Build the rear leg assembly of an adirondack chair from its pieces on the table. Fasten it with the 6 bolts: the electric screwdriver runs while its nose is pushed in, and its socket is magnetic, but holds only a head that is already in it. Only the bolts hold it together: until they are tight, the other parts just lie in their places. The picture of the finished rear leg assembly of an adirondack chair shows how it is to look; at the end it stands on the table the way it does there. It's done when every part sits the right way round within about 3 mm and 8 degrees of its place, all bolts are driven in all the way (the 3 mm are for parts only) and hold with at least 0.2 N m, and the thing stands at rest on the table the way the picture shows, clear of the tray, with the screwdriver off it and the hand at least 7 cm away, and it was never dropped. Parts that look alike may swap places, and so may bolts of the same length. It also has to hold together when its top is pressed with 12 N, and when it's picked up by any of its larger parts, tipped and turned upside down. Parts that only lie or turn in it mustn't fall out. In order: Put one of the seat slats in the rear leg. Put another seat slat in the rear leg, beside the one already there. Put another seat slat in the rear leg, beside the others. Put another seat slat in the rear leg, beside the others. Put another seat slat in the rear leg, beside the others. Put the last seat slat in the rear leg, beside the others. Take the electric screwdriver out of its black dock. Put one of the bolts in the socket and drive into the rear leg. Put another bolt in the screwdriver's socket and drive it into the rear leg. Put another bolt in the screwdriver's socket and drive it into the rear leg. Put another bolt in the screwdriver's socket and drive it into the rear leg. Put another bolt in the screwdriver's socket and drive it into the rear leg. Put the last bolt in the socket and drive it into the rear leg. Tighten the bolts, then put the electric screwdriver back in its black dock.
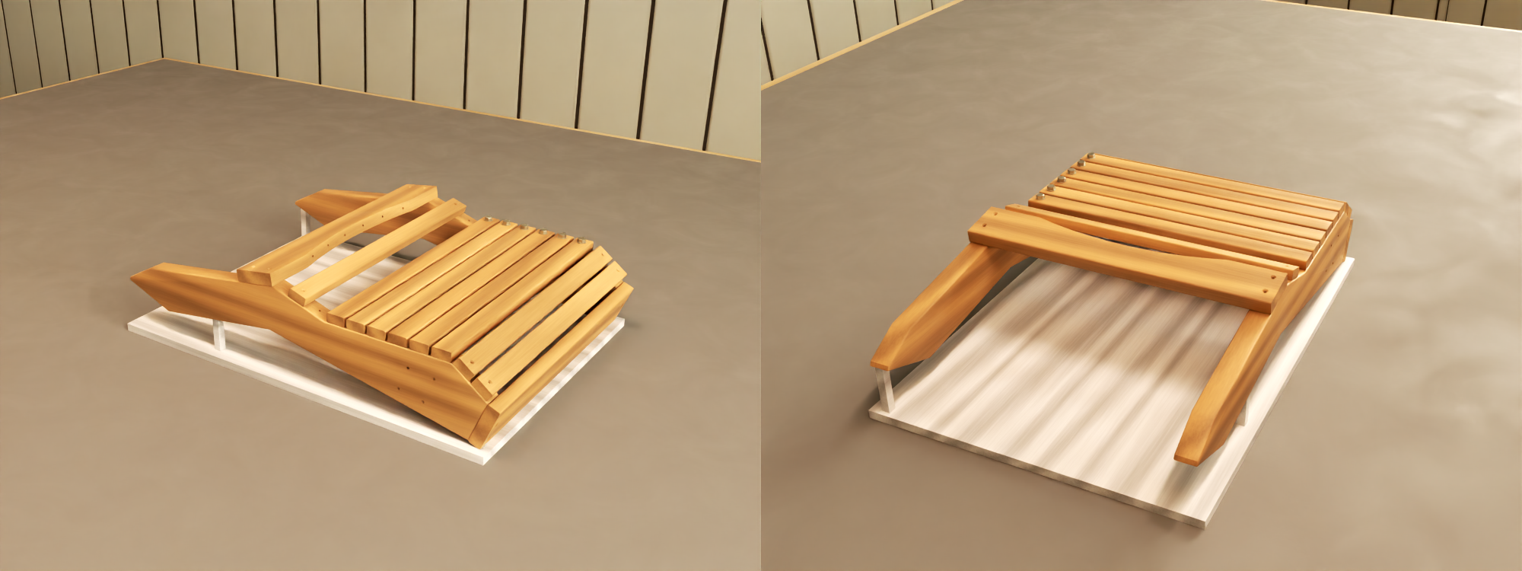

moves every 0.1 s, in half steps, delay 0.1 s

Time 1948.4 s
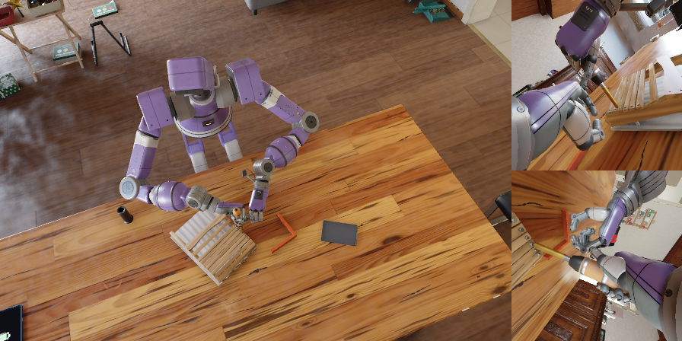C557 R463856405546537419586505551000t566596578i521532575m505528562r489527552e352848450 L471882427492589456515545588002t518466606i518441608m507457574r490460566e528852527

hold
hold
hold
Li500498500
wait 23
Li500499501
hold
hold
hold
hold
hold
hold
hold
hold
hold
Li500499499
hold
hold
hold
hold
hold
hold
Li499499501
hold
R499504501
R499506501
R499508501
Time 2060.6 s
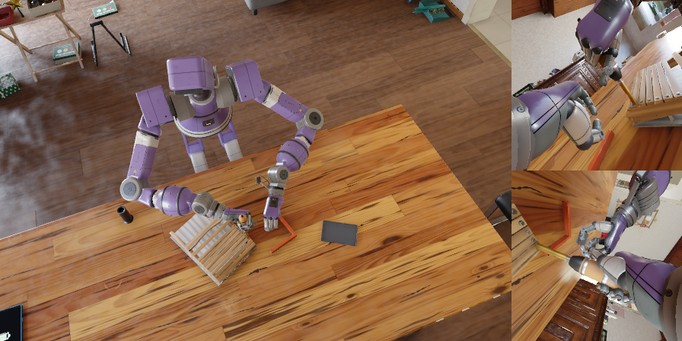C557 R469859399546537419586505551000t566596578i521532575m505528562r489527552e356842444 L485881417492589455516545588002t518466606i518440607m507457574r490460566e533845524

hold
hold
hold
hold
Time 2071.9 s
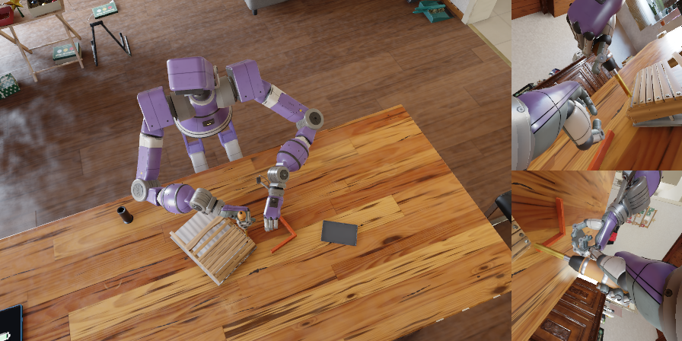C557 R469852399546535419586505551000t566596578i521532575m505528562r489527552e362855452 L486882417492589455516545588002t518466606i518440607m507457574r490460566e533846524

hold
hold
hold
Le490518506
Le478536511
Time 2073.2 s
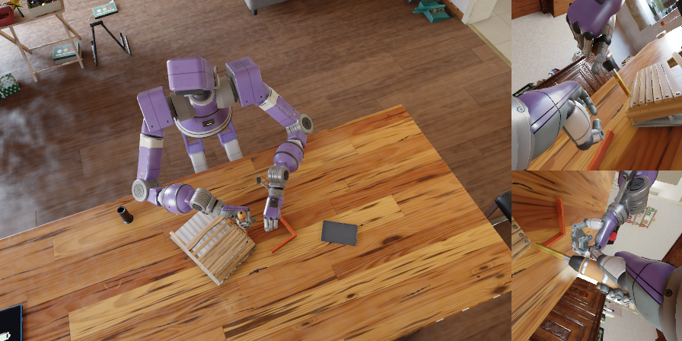C557 R469852399546535419586505551000t566596578i521532575m505528562r489527552e362855452 L486882417492589455516545588002t518466606i518440607m507457574r490460566e522859528

hold
hold
R492492500 L505494506503498500500
R478478496501502501500 L520480517507496499500
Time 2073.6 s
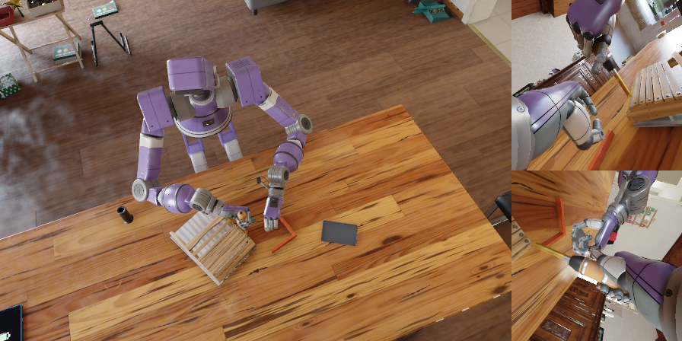C557 R469852399546535419586505551000t566596578i521532575m505528562r489527552e362854452 L486882417492589455516545588002t518466606i518440607m507457574r490460566e521860529

R457460490500504500500 L541462531513494499500
R439446485500504500500 L557448543516492499500
R430438482501506501500 L566440551518490500500
R426432480501506501500 L569438554521488500500
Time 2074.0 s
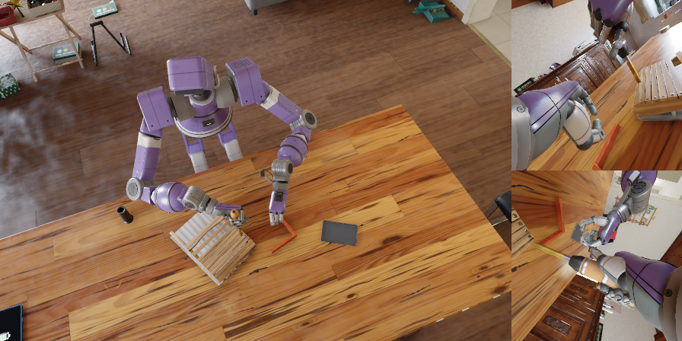C557 R461846398544535417587505549000t566596578i521532575m505528562r489527552e356851451 L493875423494592462512538591002t518466606i518440607m507457574r490460566e528854532

R422436481501506501500 L571436552523488498500
R418448480500506500500 L571434552523488498500
R412468479500508500500 L571436552523488498500
R405484477500508500500 L572436554524488500500
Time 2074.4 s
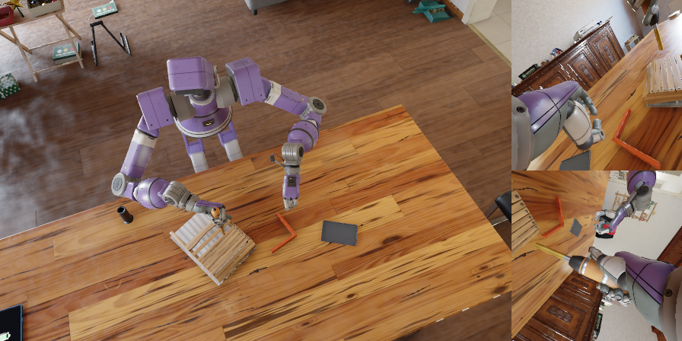C557 R445833394541535416589505545000t566596578i521532575m505528562r489527552e344842450 L507862434498597476504525597002t518466606i518440607m507457574r490460566e538841537

R401496476501508501500 L572436554524488500500
R399502474500508503500 L571434552523488498500
R402504475500508503500e437468543 L564442548520490498500
R401504473500508500500 L554452540517490498500
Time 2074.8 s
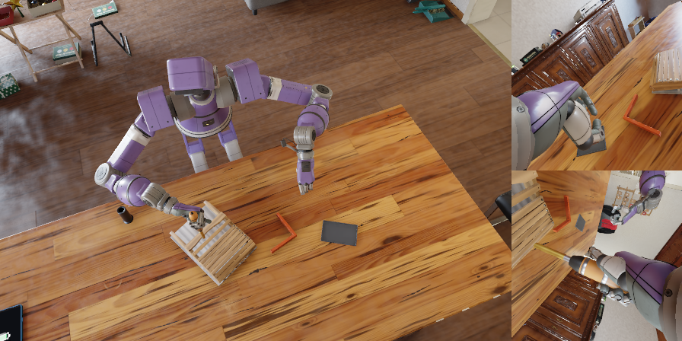C557 R424831389536535413591506540000t566596578i521532575m505528562r489527552e328835458 L522849446500600491496509600002t518466606i518440607m507457574r490460566e544827542

R402504475500508500500 L535470528513494499500
R399502474501508501500 L518484514
R398502476501508501500
R397502474500508500500
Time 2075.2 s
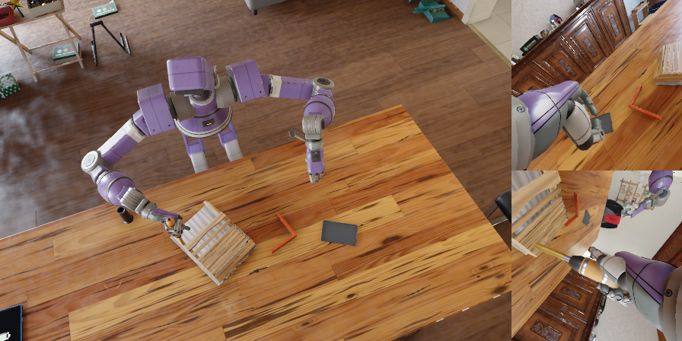C557 R404832383531535412593506535000t566596578i521532575m505528562r489527552e317827467 L530842453500600500492501600002t518466606i518440607m507457574r490460566e545821545

R398504476500510500500
R397504477501510501500
R408502480501508501500
R427502484501506501500
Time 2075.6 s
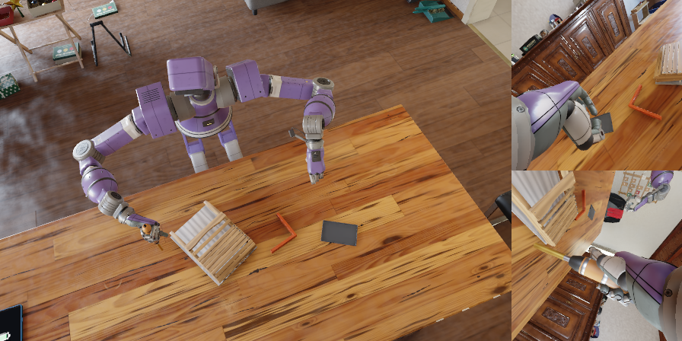C557 R383833378526535410595506529000t566596578i521532575m505528562r489527552e310821475 L530842453500600500492500600002t518466606i518440607m507457574r490460566e545821545

R452502489
R476502494
R493500498500502500500
hold
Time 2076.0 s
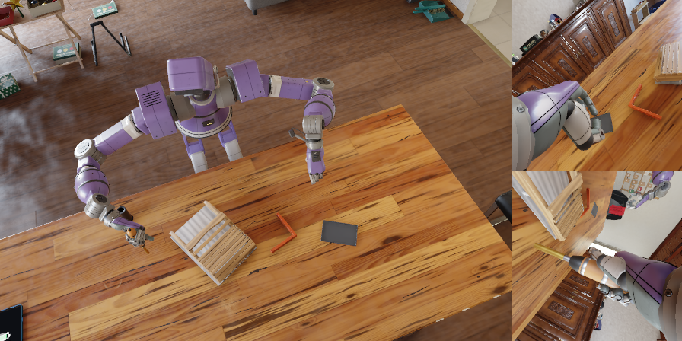C557 R372833376523535409596507527000t566596578i521532575m505528562r489527552e310824478 L530842452500600500492500600002t518466606i518440607m507457574r490460566e545821544

hold
hold
B498500498
B488501489
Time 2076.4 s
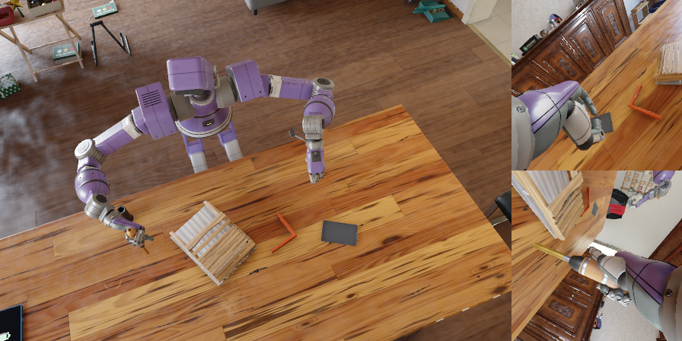C557 R371833376523534409596507527000t566596578i521532575m505528562r489527552e310824478 L530842452500600500492500600002t518466606i518440607m507457574r490460566e545821544

B473503475
B457505460
B446506450
B441507445
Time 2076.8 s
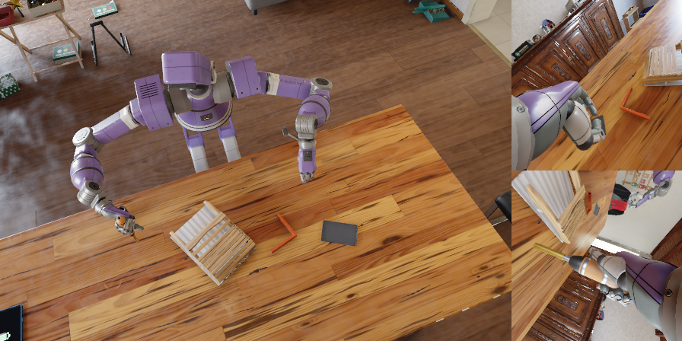C557 R352833396513534407598507517000t566596578i521532575m505528562r489527552e301824504 L517842457500600500502500600002t518466606i518440607m507457574r490460566e542821547

B441508444
B448507451
B458505460
B474503475
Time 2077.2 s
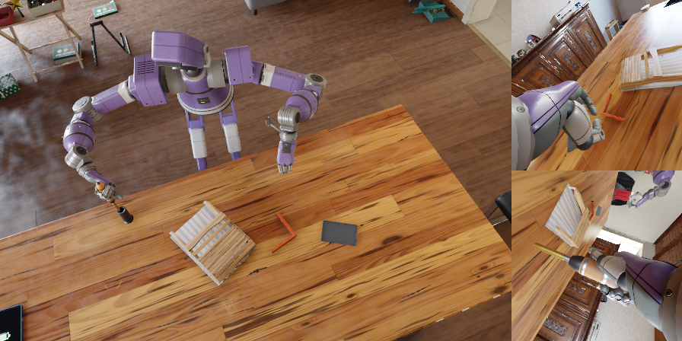C557 R329833427501534406600507504000t566596578i521532575m505528562r489527552e293825536 L501842465500600500515500599002t518466606i518440607m507457574r490460566e538821550

hold
hold
hold
hold
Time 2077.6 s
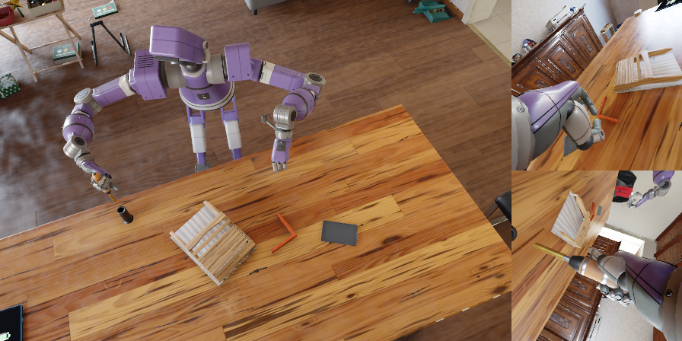C557 R325834432498535406600507501000t566596578i521532575m505528562r489527552e292824547 L498842466500600500518500598002t518466606i518440607m507457574r490460566e537821551

hold
hold
hold
hold
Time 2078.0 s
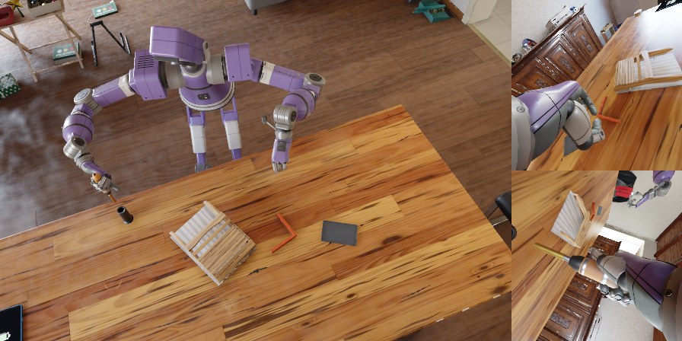C557 R325833433498534406600507501000t566596578i521532575m505528562r489527552e292824547 L497842466500600500518500598002t518466606i518440607m507457574r490460566e536821551

hold
hold
hold
R500500500
R501522501
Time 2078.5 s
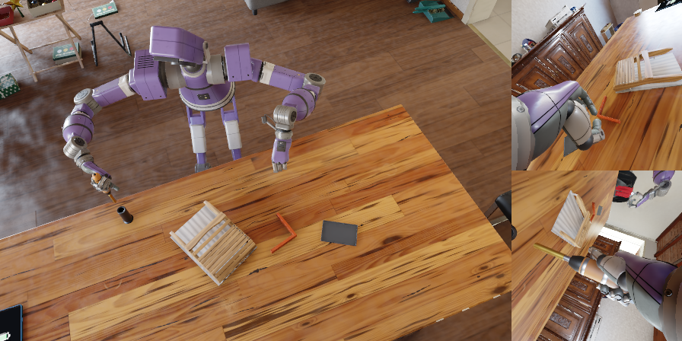C557 R325833433498534406600507501000t566596578i521532575m505528562r489527552e292824548 L497842466500600500518500598002t518466606i518440607m507457574r490460566e536821551

R503548503
R503546500
hold
hold
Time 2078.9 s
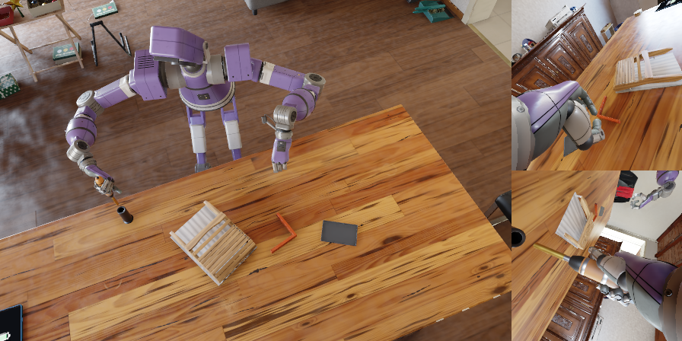C557 R325841433498534406600507501000t566596578i521532575m505528562r489527552e293829548 L497842466500600500518500598002t518466606i518440607m507457574r490460566e536821551

R500498503503500500500
hold
hold
hold
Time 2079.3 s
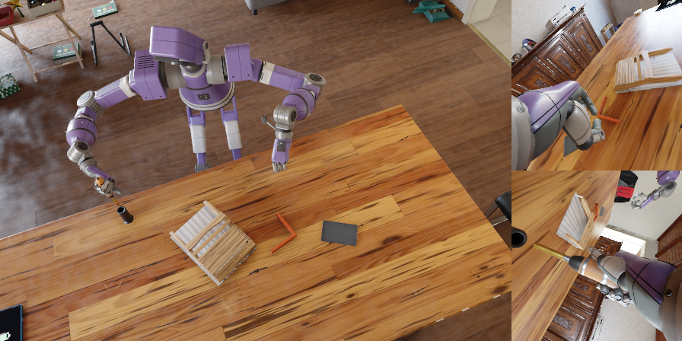C557 R325841433498535406600507501000t566596578i521532575m505528562r489527552e293829548 L497842466500600500518500598002t518466606i518440607m507457574r490460566e536821551

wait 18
R500508500
R501518499
R500532497500500500500
R499542496e508522500
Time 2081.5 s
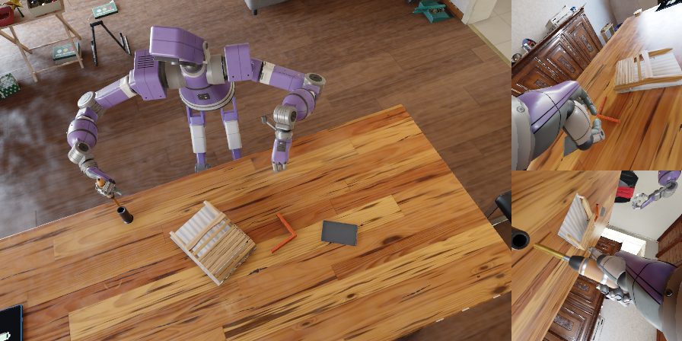C557 R325843433498535406600507501000t566596578i521532575m505528562r489527552e294830548 L497842466500600500518500598002t518466606i518440607m507457574r490460566e536821551

R500552497
R500552500
R501554501501500501500
R501554501
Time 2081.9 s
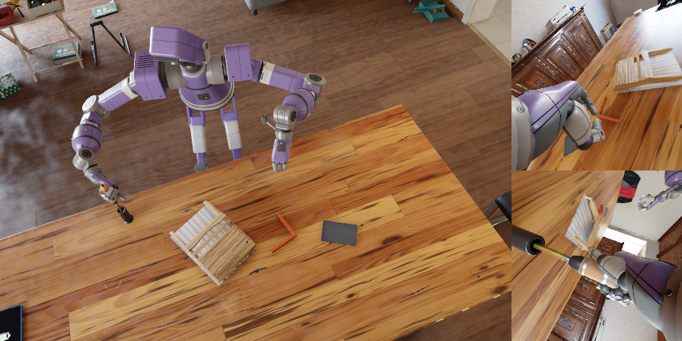C557 R325856432498535406600507501000t566596578i521532575m505528562r489527552e297838548 L497842466500600500518500598002t518466606i518440607m507457574r490460566e536821551

R501552501
R500554503e515528502
R501546501
R500536500
